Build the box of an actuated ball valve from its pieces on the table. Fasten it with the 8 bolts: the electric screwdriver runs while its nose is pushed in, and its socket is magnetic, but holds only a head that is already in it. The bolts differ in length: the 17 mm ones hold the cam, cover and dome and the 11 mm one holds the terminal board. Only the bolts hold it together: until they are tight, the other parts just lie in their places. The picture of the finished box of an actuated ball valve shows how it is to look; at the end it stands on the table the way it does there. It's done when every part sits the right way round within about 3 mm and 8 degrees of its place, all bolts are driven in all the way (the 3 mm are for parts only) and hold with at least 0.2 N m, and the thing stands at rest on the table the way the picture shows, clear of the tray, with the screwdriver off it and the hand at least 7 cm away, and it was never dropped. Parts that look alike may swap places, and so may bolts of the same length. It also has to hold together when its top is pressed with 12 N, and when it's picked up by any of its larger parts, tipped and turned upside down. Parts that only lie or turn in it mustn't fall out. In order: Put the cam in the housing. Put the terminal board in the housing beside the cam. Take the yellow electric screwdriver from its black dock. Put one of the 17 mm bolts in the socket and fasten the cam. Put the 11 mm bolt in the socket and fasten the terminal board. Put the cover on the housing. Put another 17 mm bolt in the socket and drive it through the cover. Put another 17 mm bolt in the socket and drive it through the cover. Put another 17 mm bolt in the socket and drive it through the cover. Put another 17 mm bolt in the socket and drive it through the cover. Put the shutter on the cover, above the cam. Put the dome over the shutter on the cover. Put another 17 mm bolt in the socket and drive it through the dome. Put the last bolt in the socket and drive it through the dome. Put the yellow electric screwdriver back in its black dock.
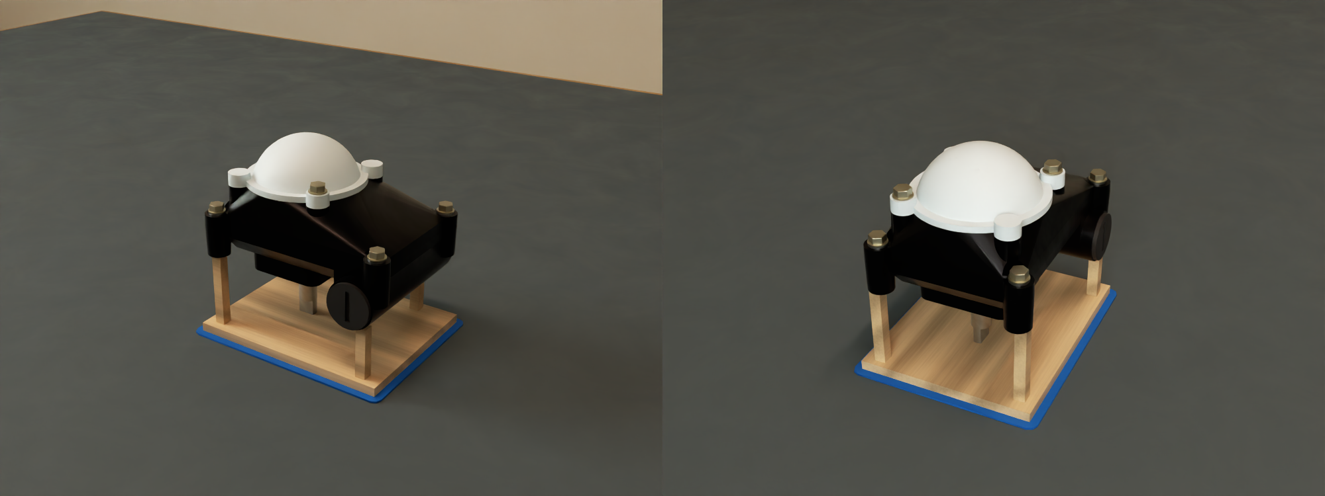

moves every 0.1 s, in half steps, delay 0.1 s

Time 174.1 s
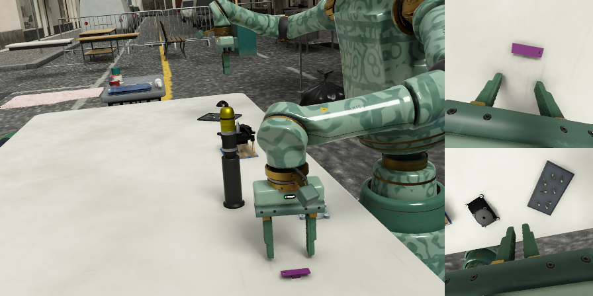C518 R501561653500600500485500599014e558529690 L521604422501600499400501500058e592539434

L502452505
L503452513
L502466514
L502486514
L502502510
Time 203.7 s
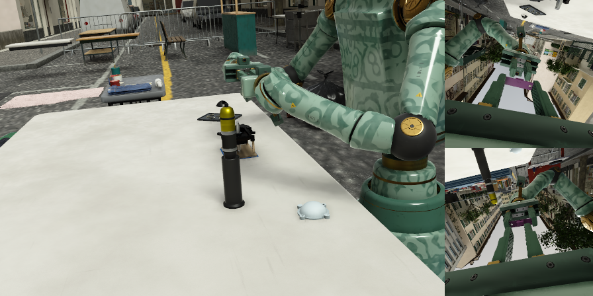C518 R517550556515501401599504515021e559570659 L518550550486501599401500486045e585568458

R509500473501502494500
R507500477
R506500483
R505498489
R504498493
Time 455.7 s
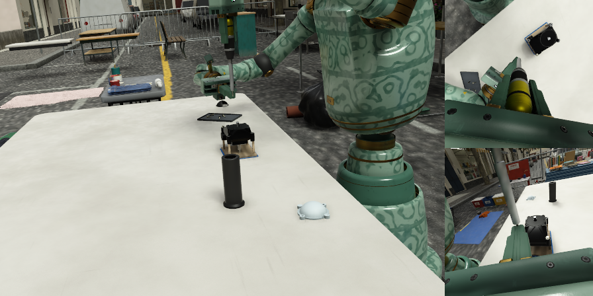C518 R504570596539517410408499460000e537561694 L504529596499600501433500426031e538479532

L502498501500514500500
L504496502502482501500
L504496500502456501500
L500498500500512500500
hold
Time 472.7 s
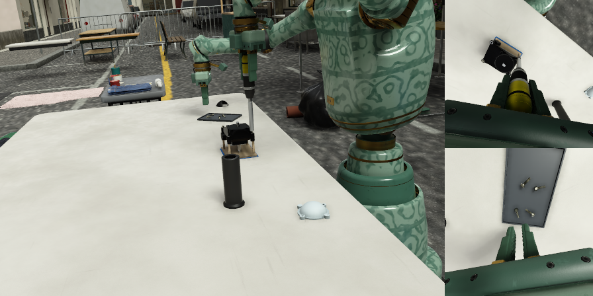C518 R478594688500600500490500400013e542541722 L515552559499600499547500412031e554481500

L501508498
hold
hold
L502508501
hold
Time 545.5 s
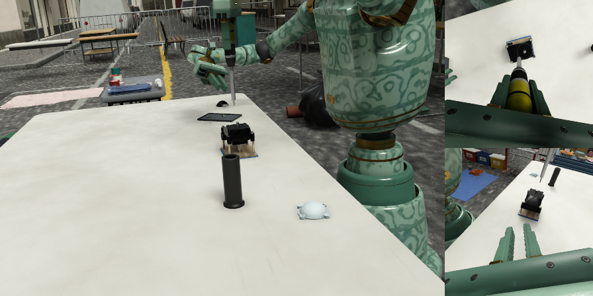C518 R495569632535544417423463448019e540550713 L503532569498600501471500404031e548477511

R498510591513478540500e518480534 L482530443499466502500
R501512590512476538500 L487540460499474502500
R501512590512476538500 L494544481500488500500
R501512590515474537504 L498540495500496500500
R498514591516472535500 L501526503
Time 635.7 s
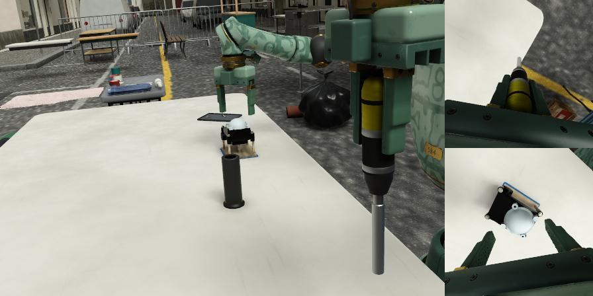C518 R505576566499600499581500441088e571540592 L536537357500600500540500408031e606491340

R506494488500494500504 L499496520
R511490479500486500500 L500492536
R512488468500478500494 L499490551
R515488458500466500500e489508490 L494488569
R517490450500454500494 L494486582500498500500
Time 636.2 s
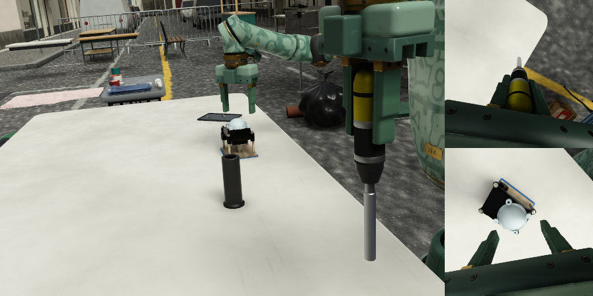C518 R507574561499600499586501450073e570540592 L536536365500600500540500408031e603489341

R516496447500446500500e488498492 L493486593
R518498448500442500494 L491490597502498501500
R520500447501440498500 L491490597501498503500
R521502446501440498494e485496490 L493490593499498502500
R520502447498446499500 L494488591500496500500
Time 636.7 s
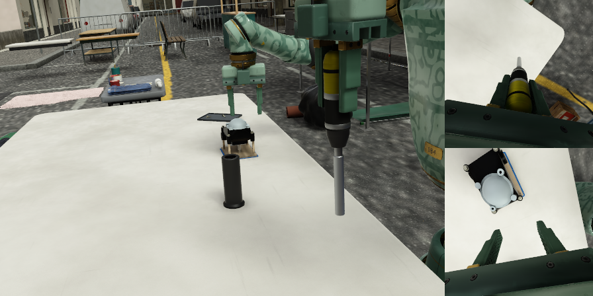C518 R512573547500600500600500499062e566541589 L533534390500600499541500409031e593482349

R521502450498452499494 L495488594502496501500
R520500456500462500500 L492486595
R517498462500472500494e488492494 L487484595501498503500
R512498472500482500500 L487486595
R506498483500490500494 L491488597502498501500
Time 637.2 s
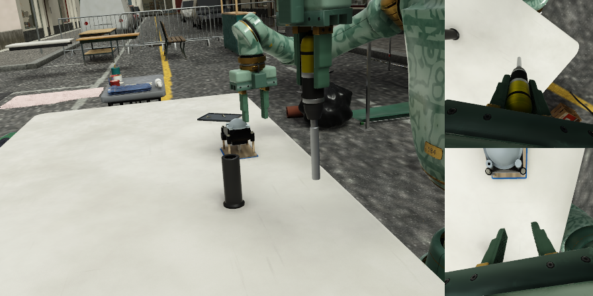C518 R517574534500600500592500540044e563540585 L530531415499600499544500410031e580474363

R503500490498496499500 L490488598500496500500
R501498498498498499494 L487486599
L488484593501498503500
R502498501499500502494 L491482583
L492486568
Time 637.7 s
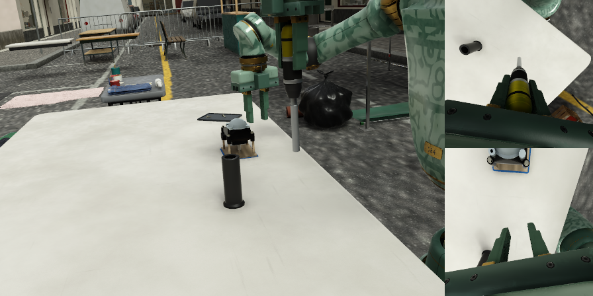C518 R518574532501600500590499544032e562540585 L527528442499600498546499411031e569468383

R501500498500500500494 L491492554
R500500500 L493494539
R502498501500500500494 L498494526
R503498499 L500494513
hold
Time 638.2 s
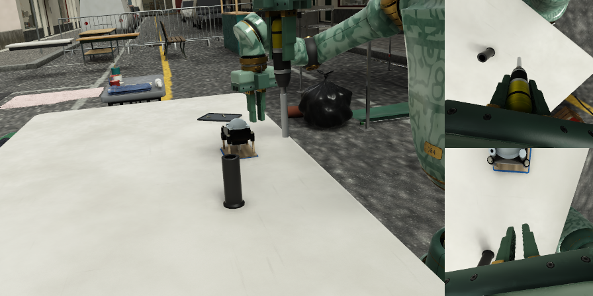C518 R518574531500600500590500544014e562540585 L525526455498600499546500411031e566467395

hold
L501498498
hold
R502498501500500500503
B500498500
R500498500500500500495 B500494500
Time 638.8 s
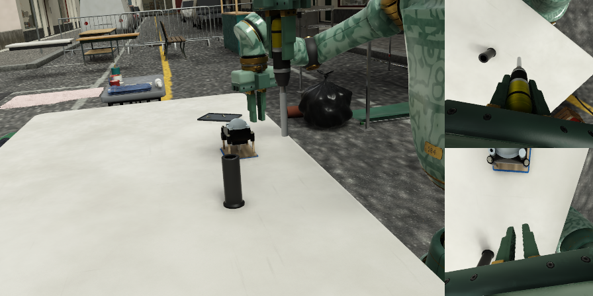C518 R518574531500600500590500544017e562540585 L525526456498600499546500411031e565467396

B500489500
R501500503 B500484500
B500479501
B500474501
B499469501
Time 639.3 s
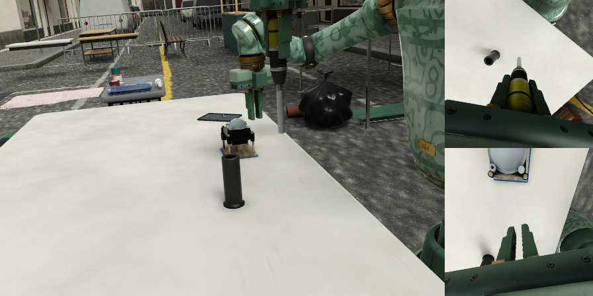C518 R517574538500600500590500544012e560540592 L524526463498600499546500411031e564467403

B499465501
B500461500
B500457500
B500454501
B500451501
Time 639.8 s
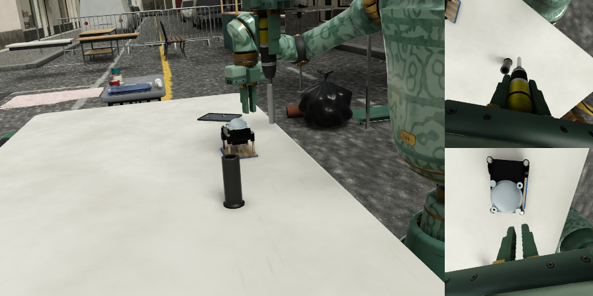C518 R514574558500600500589500545012e557540611 L521526482498600499547500411031e562467422

B499448501
B499446501
B500444501
B500442501
B499441501
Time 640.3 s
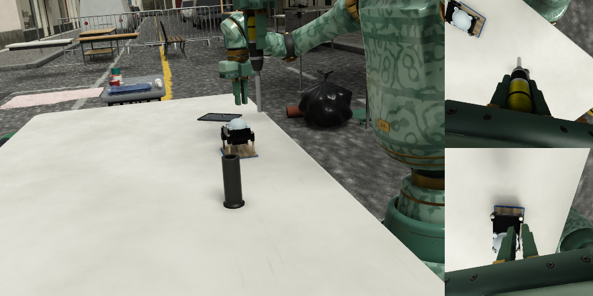C518 R509574586500600500589500545012e553540640 L517526511498600499547500412031e558466451

B499441501
B500441502
B500442502
B499442501
B499444501
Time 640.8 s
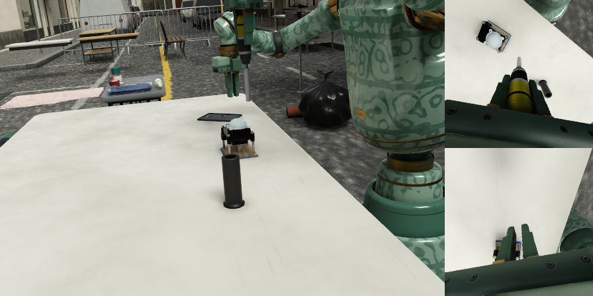C518 R504574618500600500589500545012e547540671 L512526542498600499547500412031e553466483

B500445501
B500447501
B499450501
B499453501
B500456501
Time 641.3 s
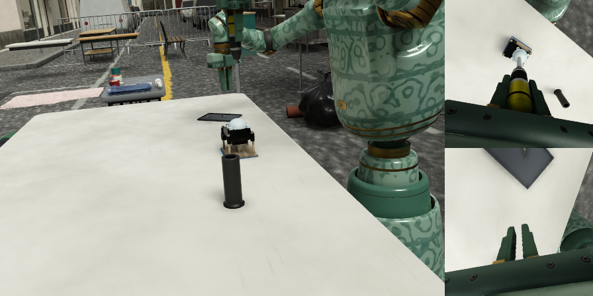C518 R499574647501600500589500546012e542540701 L508526571498600499548500412031e549467512

B500460500
B500464500
B500468501
B499473501
B499477500
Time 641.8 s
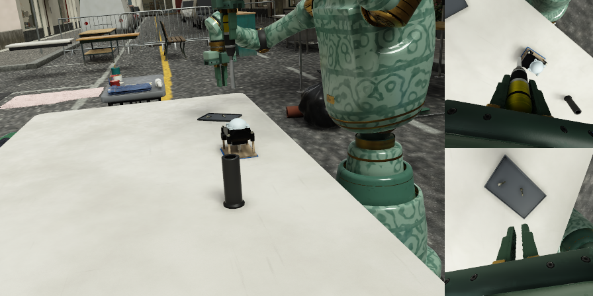C518 R495574668501600500589500546012e538540721 L504526592498600499548500412031e546466533

B500482500
B500487500
B500492500
hold
hold
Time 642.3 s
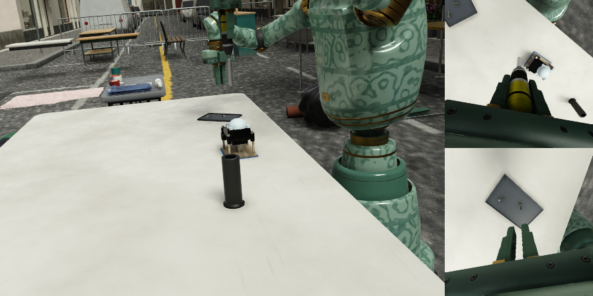C518 R494574676501600500589500546012e537540730 L503526601498600499548500412031e544467541

hold
hold
hold
hold
hold
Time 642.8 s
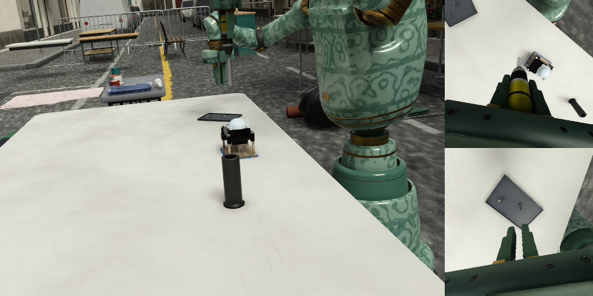C518 R494574676500600500589500546012e537540730 L503526601498600499548500412031e544467541

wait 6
R503504499
R505514498
R509526496
R513538493500502500500
R514550491
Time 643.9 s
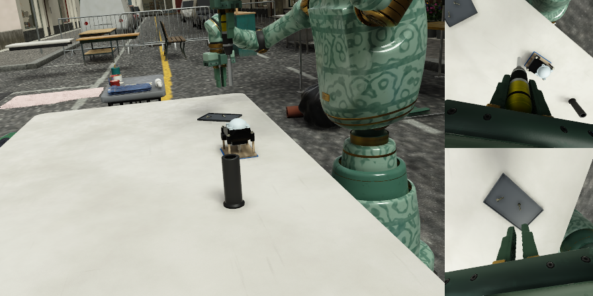C518 R495577676501600500589500546012e538542730 L503526601498600499548500412031e544466541

R514558491499502502500
R512554495e524544488
R508544497502502501500
R504530500
R504518502
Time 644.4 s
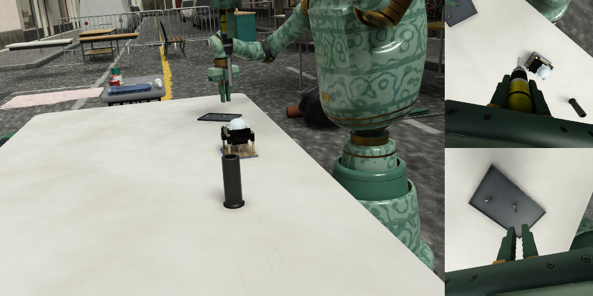C518 R498591674500600500590500544012e544553727 L503526601498600499548500412031e544467541

R504508502
hold
hold
hold
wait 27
R499504502
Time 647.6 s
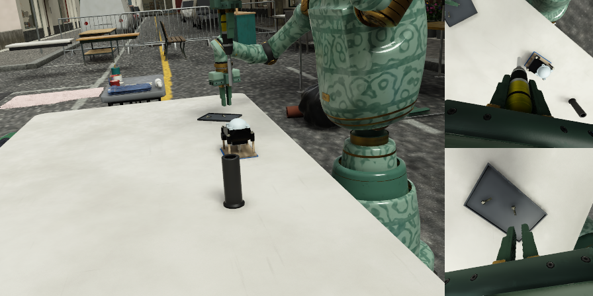C518 R498594674500600500590500544012e545554727 L503526601498600499548500412031e544467541

R495512506500502500500
R490526511498504499500
R486540515497506501500
R491538513e520526488
R498528508
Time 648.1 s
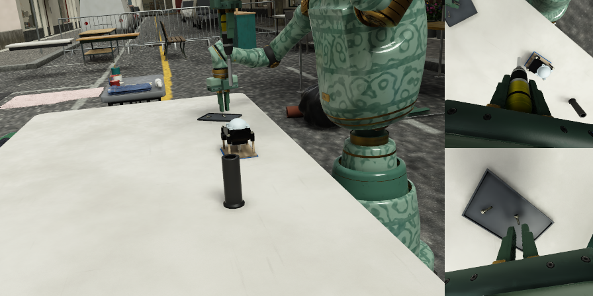C518 R496601677500600499591500541012e547557726 L503526601498600499548500412031e544467541

R501520503502502501500
R501512503
R500506500
R501504498
R503504499
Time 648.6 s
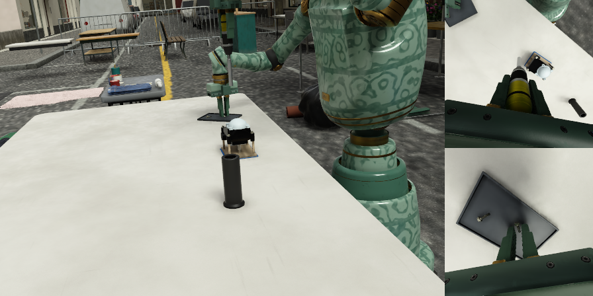C518 R495605677500600500591500540012e550560724 L503526601498600499548500412031e544467541

R502504501
hold
hold
R501498498500500500488
hold
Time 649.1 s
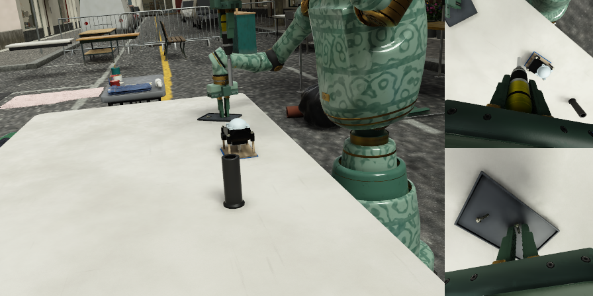C518 R495606678500600500591500540012e550561724 L503526601498600499548500412031e544467541

hold
hold
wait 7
L504498502
R500494500 L506496505500502500500
R500488500 L510496512
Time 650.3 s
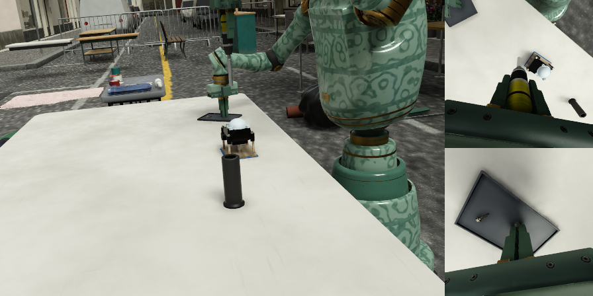C518 R495606677500600500591500540003e550561724 L503526601498600499548500412031e544467541

R501480503 L511496514500502500500
R502474501498504499500 L510496512500504500500
R503468495491518495500
R503464486484534492500 L504498502
R503464477480548487500e490486506
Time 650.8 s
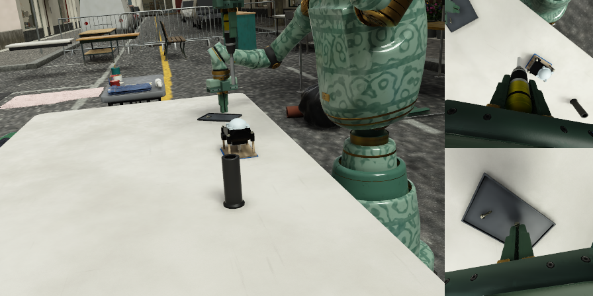C518 R496600677501600497594500535003e548558726 L505526604498600499546500411031e544466543

R503466468476558481500
R502468461476564477500
R502470456478564473500
R503472454478562468500
R503474454479560467500e492500494
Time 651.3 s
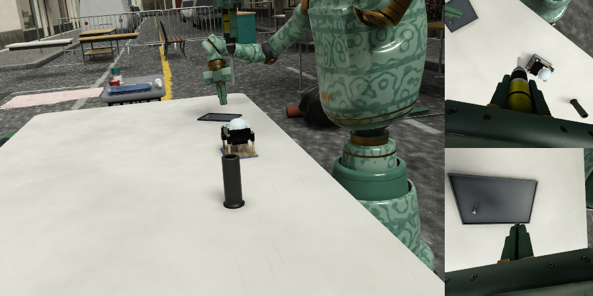C518 R496591668511596473597484482003e545553727 L505526604498600499546500411031e544466543

R505476455481560463500
R506474454483558460500
R504472453483556458500
R503472450485554454500
R504472448486550452500
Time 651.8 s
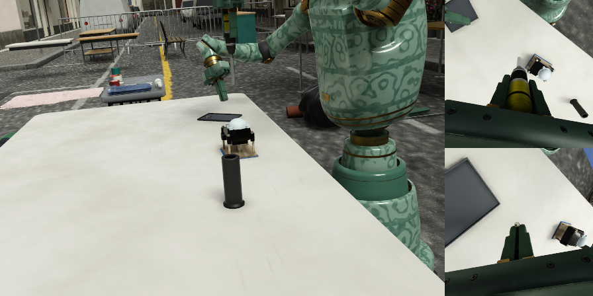C518 R497584655522583448561447441003e542552726 L505526604498600499546500411031e544466543

R505476451488548449500e494508486
R504478453487546446500
R504478453488542444500
R505478451492538442500
R506478449493536440500
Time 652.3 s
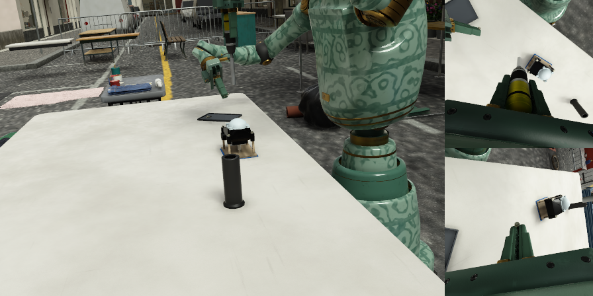C518 R497578641531562428497425434003e539553722 L505526604498600499546500411031e544466543

R507478447492534437500
R506480449493530436500
R505480451494526436500
R507480452495522435500
R508480450496518433500e497518471
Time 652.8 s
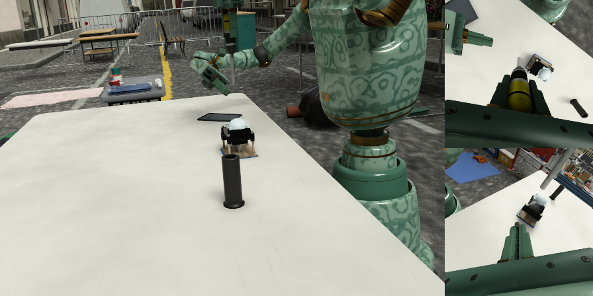C518 R499573627537537415437443448003e537555717 L505526604498600499546500411031e544466543

R510482449495516435500
R512486450495512439500
R512488455496508446500e506524467
R514492460497504458500
R516496465498502472500e508520475
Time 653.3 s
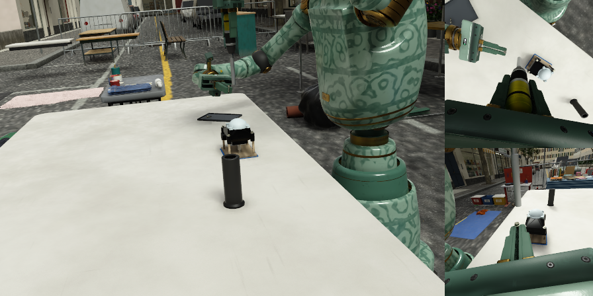C518 R501568614540510409409489459003e537561709 L505526604498600499546500411031e544466543

R511500474
R509500482
R508500488
R506500492
hold
